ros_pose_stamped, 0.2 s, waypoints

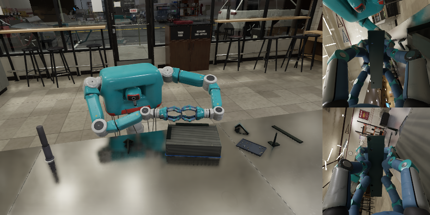R 420 205 171, 43 90 0, -45 22 -87, 31, tips 0 -21 121, 23 0 122, 0 23 122, -24 0 122. L 417 234 167, -41 -91 0, -45 20 -87, 54, tips 0 33 123, 34 0 123, 0 -34 123, -34 0 123. Base. Camera 1459 -293 793, -84 31 -45, 35 93 -3
right_pose: {position: {x: 0.4200, y: 0.2051, z: 0.1709}, orientation: {x: -0.625, y: 0.328, z: 0.029, w: 0.708}}
right_gripper: {position: 0.0309}
right_thumb: {thumb_x: 0.0000, thumb_y: -0.0214, thumb_z: 0.1213}
right_index: {index_x: 0.0227, index_y: 0.0000, index_z: 0.1217}
right_middle: {middle_x: 0.0000, middle_y: 0.0229, middle_z: 0.1218}
right_ring: {ring_x: -0.0235, ring_y: 0.0000, ring_z: 0.1217}
left_pose: {position: {x: 0.4168, y: 0.2337, z: 0.1674}, orientation: {x: 0.032, y: -0.705, z: 0.631, w: 0.321}}
left_gripper: {position: 0.0537}
left_thumb: {thumb_x: 0.0000, thumb_y: 0.0335, thumb_z: 0.1232}
left_index: {index_x: 0.0338, index_y: 0.0000, index_z: 0.1230}
left_middle: {middle_x: 0.0000, middle_y: -0.0336, middle_z: 0.1232}
left_ring: {ring_x: -0.0336, ring_y: 0.0000, ring_z: 0.1231}
base: {forward: 0.0000, left: 0.0000, turn_left: 0.000}

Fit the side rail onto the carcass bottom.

right_pose: {position: {x: 0.4200, y: 0.2051, z: 0.1710}, orientation: {x: -0.625, y: 0.328, z: 0.029, w: 0.708}}
right_gripper: {position: 0.0162}
right_thumb: {thumb_x: 0.0000, thumb_y: -0.0115, thumb_z: 0.1171}
right_index: {index_x: 0.0052, index_y: 0.0000, index_z: 0.1135}
right_middle: {middle_x: 0.0000, middle_y: 0.0045, middle_z: 0.1133}
right_ring: {ring_x: -0.0057, ring_y: 0.0000, ring_z: 0.1134}
left_pose: {position: {x: 0.4134, y: 0.2272, z: 0.1675}, orientation: {x: 0.032, y: -0.705, z: 0.631, w: 0.321}}
left_gripper: {position: 0.0538}
left_thumb: {thumb_x: 0.0000, thumb_y: 0.0338, thumb_z: 0.1238}
left_index: {index_x: 0.0341, index_y: 0.0000, index_z: 0.1226}
left_middle: {middle_x: 0.0000, middle_y: -0.0338, middle_z: 0.1226}
left_ring: {ring_x: -0.0337, ring_y: 0.0000, ring_z: 0.1227}
